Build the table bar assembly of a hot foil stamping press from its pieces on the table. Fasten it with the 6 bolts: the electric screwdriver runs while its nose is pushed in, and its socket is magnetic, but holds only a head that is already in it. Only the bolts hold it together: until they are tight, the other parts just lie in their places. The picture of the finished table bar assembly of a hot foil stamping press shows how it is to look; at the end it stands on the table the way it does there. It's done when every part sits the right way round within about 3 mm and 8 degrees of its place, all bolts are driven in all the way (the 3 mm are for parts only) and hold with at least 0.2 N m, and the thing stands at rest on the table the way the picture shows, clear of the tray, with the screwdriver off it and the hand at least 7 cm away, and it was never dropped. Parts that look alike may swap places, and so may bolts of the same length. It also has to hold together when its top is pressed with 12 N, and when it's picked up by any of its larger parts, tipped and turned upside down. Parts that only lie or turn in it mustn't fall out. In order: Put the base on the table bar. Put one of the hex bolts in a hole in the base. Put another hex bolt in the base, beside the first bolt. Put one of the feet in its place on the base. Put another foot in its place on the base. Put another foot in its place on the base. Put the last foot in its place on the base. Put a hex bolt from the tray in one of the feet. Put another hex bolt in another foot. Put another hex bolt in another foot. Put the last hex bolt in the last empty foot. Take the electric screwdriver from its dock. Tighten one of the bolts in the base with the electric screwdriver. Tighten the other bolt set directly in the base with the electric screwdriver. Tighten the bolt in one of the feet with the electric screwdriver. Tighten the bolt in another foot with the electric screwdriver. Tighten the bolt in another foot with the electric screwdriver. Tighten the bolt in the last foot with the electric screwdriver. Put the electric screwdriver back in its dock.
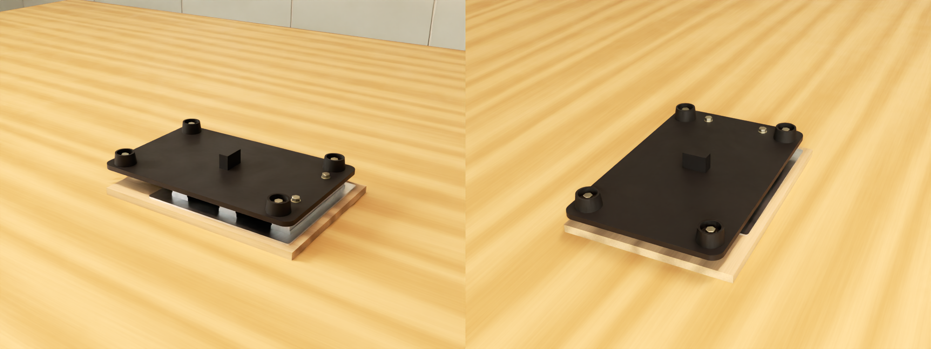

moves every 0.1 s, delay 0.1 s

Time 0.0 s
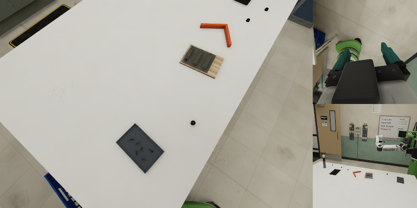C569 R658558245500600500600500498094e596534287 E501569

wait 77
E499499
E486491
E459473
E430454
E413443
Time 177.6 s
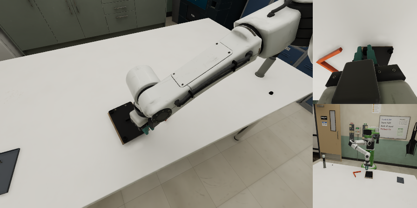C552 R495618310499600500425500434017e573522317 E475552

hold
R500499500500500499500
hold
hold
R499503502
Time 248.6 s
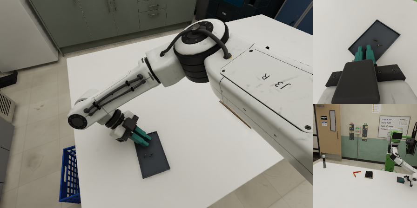C552 R495623300571565474465501406013e526539312 E475552

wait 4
R500499500500500500495
hold
R500500500500500500495
hold
R500500500500500500497
hold
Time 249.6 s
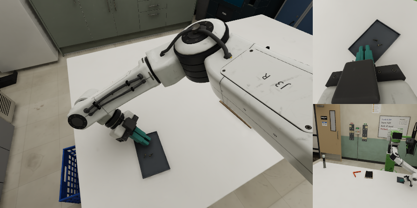C552 R495623300571565474465501406007e526539312 E475552

hold
R501500500500500500497
R501499500
R503492500
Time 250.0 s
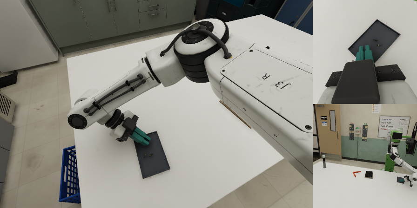C552 R495623300571565474465501406006e526539312 E475552

R506481501500501502500
R518477503502504504500
R532479505503506507500e547472514
R542485506504508509500
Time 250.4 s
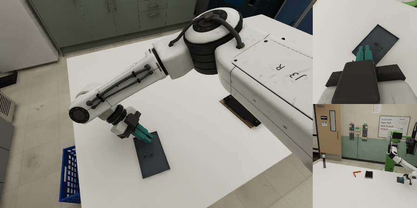C552 R499617301568568473463501407006e533534315 E475552

R546489507505509510500e566474508
R547492508505510511500
R548493508506511512500e574478496
R548495509508512513500
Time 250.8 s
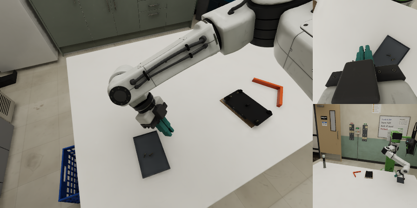C552 R517610304554579471451501413006e561521318 E475552

R547497508509512513500
R546498509510512513500e574483475
R546498510511513513500
R547498510512513513500
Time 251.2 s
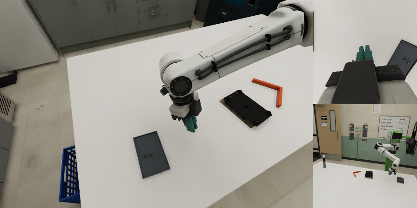C552 R537610308532591474436501423006e593514311 E475552

R548498510513513513500e569489452
R548497511514513512500
R547498512514514511500
R548499512514514510500
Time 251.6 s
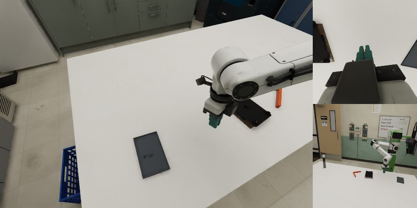C552 R558610312510599488423501437006e622510291 E475552

R548499511514513510500
R549499510515513509500
R550501511515512507500
R549502511514512506500
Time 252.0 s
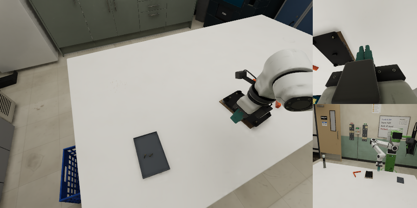C552 R578609317495600509411500454006e642513264 E475552

R548503512513511505500
R549503512512510504500
R551504512511510503500
R549505510510509503500
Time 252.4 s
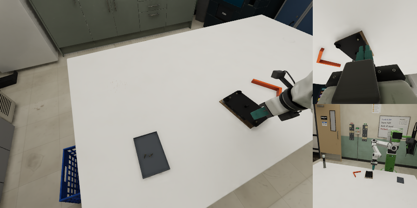C552 R599610322491595529405500469006e650519241 E475552

R544507509509507502500
R534510507506505501500
R524513504503503500500
R513510502502502500500
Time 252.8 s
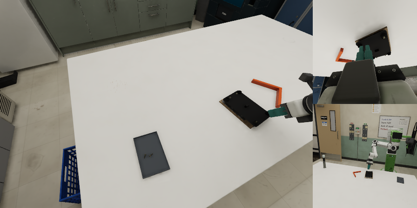C552 R618613326491591541402500479006e652525229 E475552

hold
hold
hold
hold
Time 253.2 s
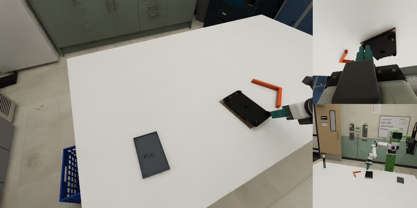C552 R621616326492590543402501481006e652527227 E475552

hold
R500500500
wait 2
R499500501
R499501503
R499502505500499500500
R499503504
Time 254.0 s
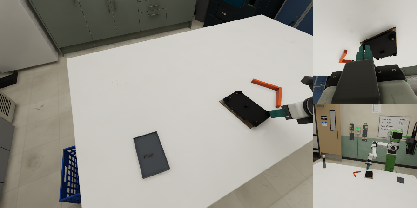C552 R621616327492590543402501481006e652528228 E475552

R499503503
R500502502
R500502501
R500502500
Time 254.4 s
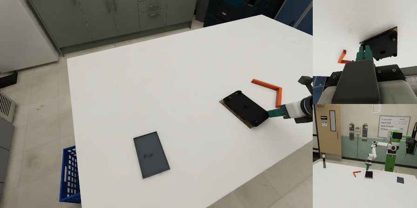C552 R621617328492590542402500480006e652529230 E475552

R500502500
hold
R500501500
R500501500
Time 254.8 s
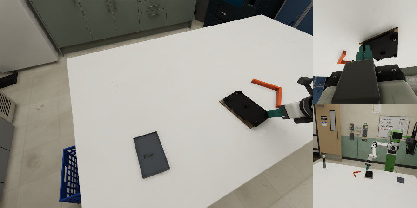C552 R621618328492590542402501480006e652530230 E475552

R500501501
hold
hold
R499500499
